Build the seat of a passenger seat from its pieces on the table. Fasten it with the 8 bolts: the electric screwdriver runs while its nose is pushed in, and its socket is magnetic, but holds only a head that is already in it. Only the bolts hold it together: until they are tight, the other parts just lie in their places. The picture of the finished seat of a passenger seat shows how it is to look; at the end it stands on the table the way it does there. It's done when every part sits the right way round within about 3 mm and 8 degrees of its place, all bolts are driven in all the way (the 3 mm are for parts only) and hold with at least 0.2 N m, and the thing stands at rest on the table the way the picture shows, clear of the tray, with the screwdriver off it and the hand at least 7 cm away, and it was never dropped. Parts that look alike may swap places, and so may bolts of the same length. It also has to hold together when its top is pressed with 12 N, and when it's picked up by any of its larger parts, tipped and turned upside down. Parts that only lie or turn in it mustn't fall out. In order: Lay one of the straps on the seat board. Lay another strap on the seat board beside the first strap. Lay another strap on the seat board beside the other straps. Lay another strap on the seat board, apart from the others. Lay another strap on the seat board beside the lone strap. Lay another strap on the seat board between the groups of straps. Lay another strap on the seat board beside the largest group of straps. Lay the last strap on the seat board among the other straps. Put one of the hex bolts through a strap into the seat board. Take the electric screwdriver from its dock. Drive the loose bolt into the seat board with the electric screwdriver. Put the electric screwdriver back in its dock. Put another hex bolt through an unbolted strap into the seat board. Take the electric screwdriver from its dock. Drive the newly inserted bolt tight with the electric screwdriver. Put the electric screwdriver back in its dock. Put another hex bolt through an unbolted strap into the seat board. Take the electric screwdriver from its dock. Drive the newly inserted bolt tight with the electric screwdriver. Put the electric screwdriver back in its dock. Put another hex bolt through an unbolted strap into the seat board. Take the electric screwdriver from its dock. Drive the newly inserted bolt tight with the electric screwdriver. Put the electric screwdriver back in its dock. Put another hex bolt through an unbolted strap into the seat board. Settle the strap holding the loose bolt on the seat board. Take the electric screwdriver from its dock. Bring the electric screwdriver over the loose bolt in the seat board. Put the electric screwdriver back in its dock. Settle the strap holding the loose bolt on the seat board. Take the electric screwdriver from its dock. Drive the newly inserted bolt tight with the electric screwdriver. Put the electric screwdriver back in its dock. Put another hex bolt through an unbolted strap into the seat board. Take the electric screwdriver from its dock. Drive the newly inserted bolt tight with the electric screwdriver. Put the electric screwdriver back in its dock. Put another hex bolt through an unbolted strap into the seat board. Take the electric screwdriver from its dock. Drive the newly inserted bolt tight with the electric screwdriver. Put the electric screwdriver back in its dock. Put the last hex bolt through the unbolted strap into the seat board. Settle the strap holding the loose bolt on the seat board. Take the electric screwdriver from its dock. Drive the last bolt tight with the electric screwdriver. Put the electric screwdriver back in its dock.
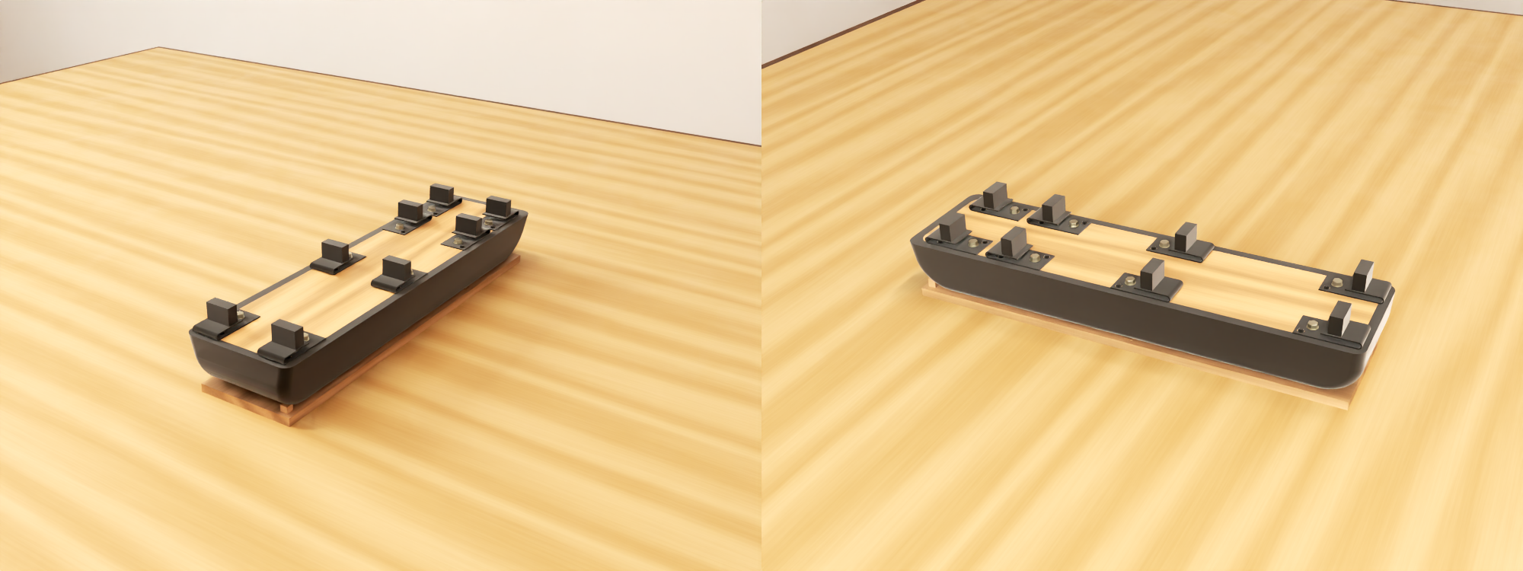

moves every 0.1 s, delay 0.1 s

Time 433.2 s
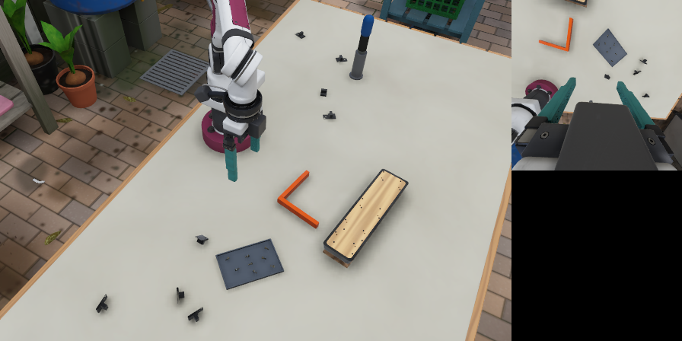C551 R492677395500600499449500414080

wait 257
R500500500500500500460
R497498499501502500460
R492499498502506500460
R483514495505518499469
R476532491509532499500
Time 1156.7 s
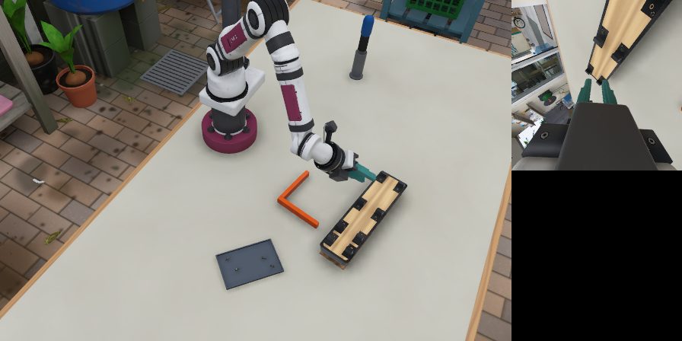C551 R565725414572568512436559550020

R464512459517526500500
R462512462517525500500
R460510466517525499500
R459510469517525499500
R459511471517524498500
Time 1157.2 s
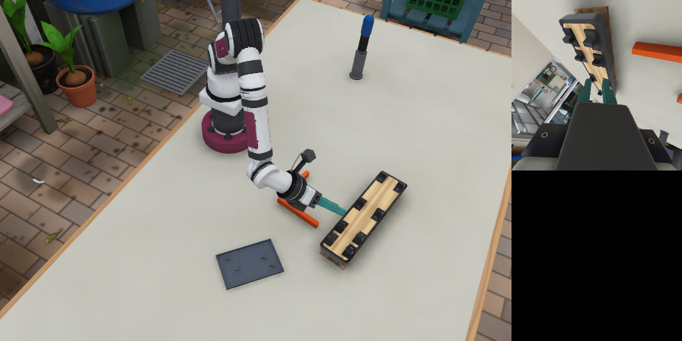C551 R546729397577564501466539585020

R457512473516523497500
R454513474516523497500
R453514477516522496500
R453514480514520496500
R453516484513518496500
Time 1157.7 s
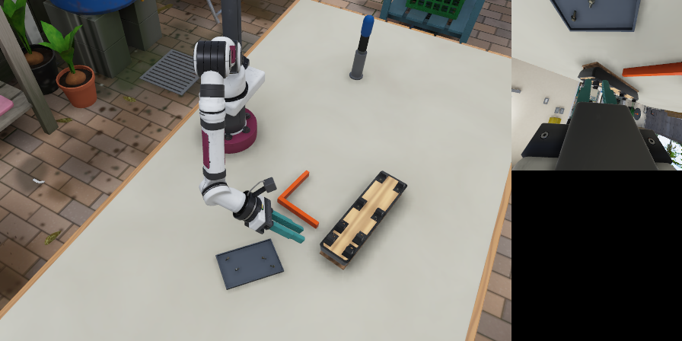C551 R521736385580559487506512599020

R455518486511516497500
R462518488508511498500
R472516491504506499500
R483513495
R492510498
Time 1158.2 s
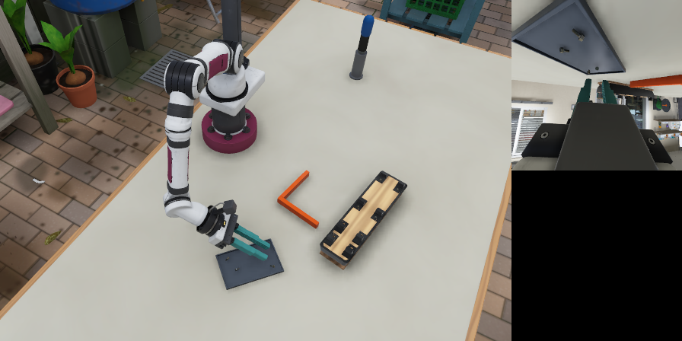C551 R504744380580557481523500597020

R497506500
R499503500
hold
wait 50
R500500500500500500491
R500502501
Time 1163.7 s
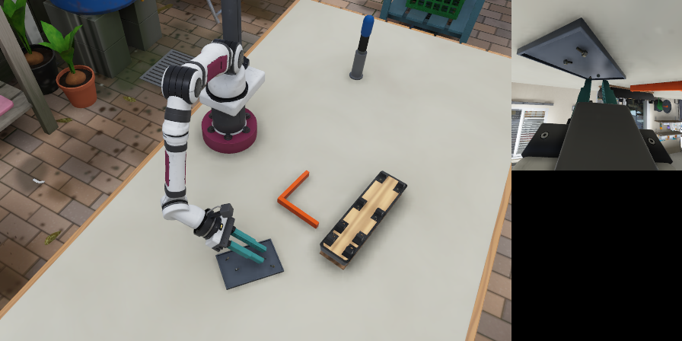C551 R503746379579558481524500597020

R501504501
R501505501
R500506501
R500505501
hold
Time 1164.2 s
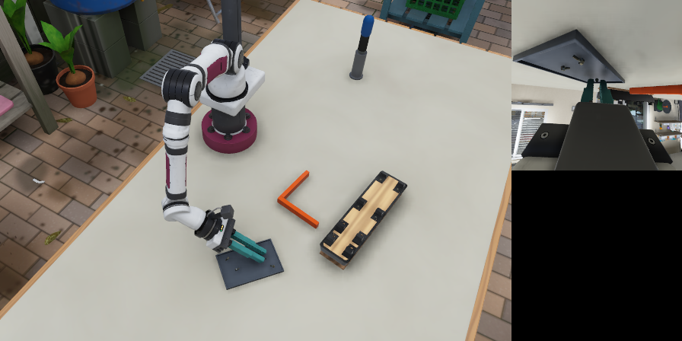C551 R503749380580558481523500597011

R500501500
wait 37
R500500500500500500497
hold
hold
R500500500500500500497
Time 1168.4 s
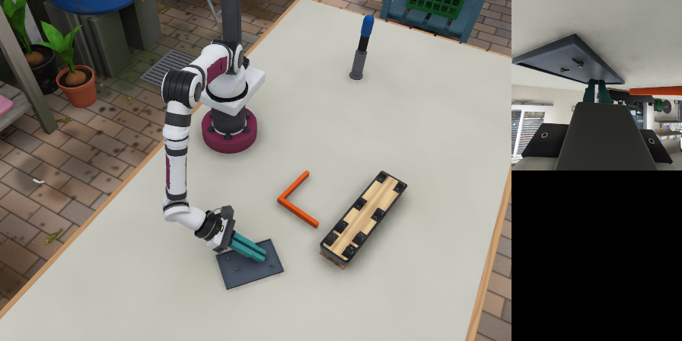C551 R503749380580557481524500597006

hold
hold
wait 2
R500500500500500500508
hold
hold
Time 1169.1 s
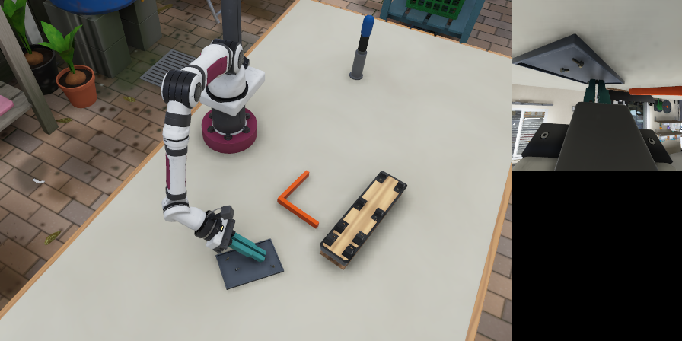C551 R503749380580557481524500597005

hold
R500500500500500500508
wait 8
R500499500500500500505
R500494500
R502488501500500502500
R513482505497495509500
R524477508494490517500
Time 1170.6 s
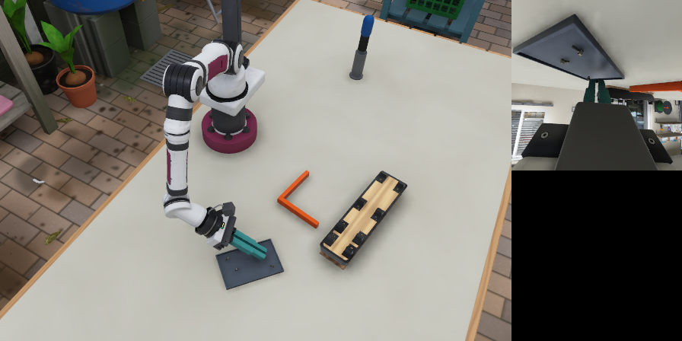C551 R507743381574565482519505598005

R531477508492485524500
R534479508491482528500
R532483508491480528500
R528486508491480527500
R525488506492483524500
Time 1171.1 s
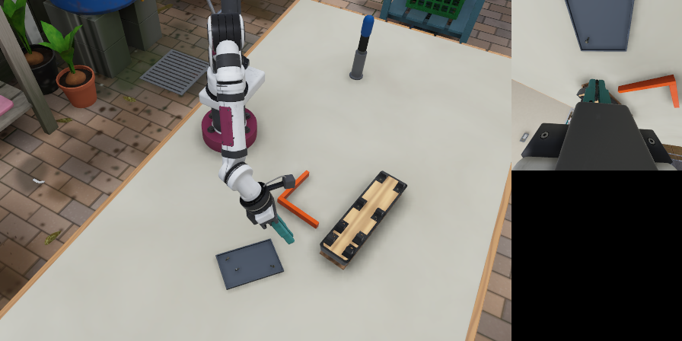C551 R522734385541590489481520596005

R522491503493485520500
R520493503494485518500
R519495504495486518500
R520497505495485520500
R523500505494484522500
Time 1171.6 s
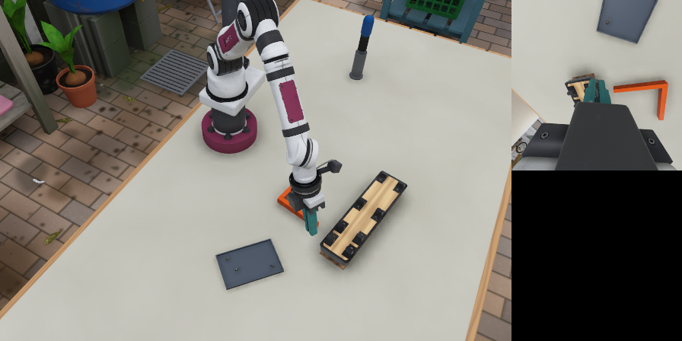C551 R535730388505599485444515582005

R527502506494482524500
R528505506494482524500
R522510504495487517500
R515514503497493509500
R507513502499497503500
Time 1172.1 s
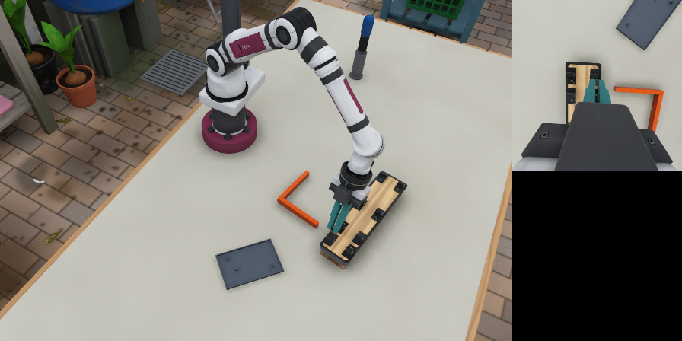C551 R547735390478594475425500566005

R502509501
hold
R500501500
hold
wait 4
R500500500500500501500
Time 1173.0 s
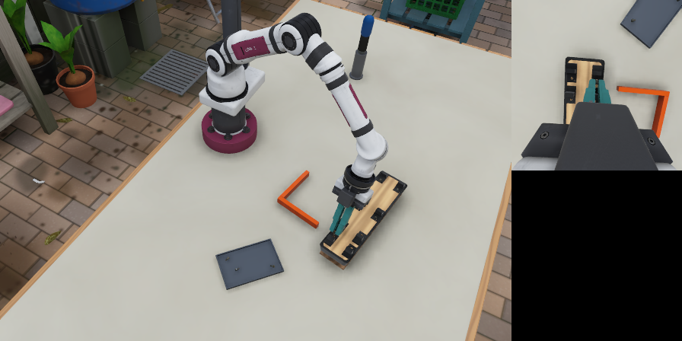C551 R547736390479594475425500566005

hold
hold
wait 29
R500501500
R500504500
R500505499
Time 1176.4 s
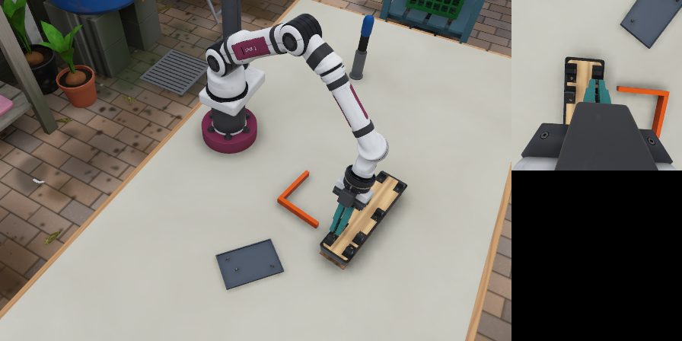C551 R547738390478594475425499566005

R501503500
R501502501
R500502501
R500502501
R501503501
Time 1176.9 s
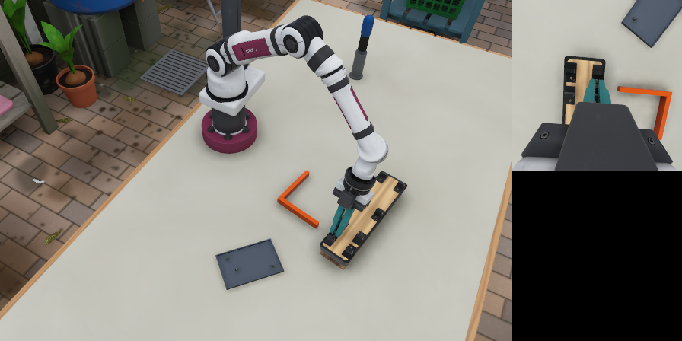C551 R547738390478594475425500566005

R501504501
R501505501
hold
R500505501
hold
hold
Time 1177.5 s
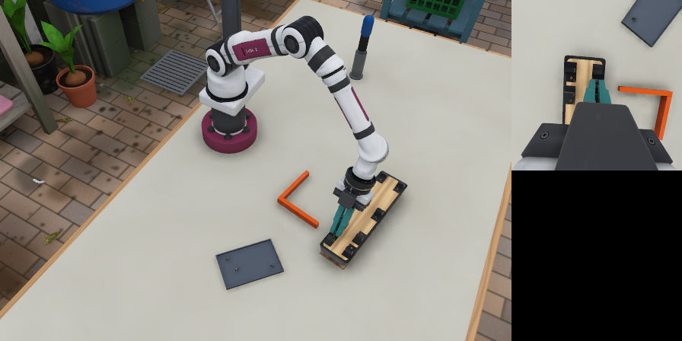C551 R548739390477594475425500566005

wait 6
R500503501
R499500501
R499498500
R500496498
R500496498
R500496499
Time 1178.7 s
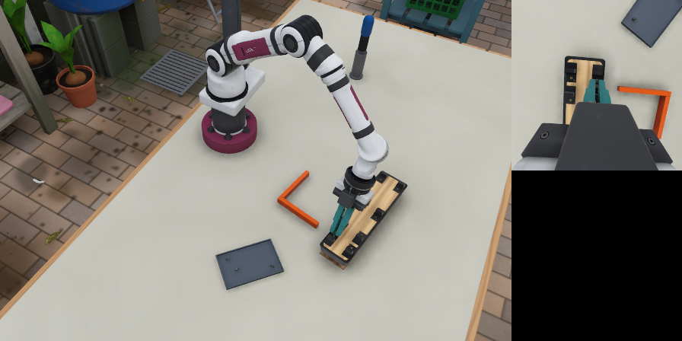C551 R547737390478594475425499566005

R500497500
hold
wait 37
R500501500
R500503500
R500504500
